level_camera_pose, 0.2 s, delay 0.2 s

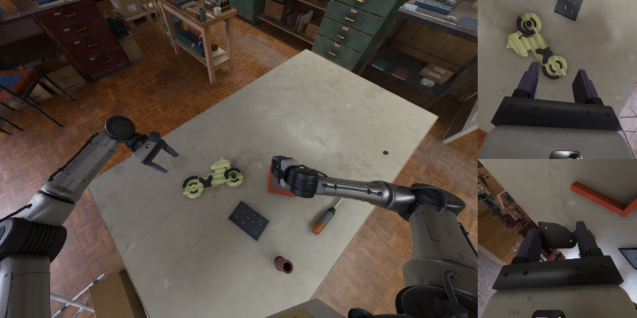R 158 589 279, -23 72 66, 4 68 -73, 61. L -254 519 263, 65 71 -27, -40 2 -91, 60. Base. Head -16 62. Camera 733, 0 88 47, 100 0 0
R540647320477572566504568427061 L437630316565571473460502409060 B500500500 E500500

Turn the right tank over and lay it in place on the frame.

R516642316460555574499580440048 L447631316583547469476479405056
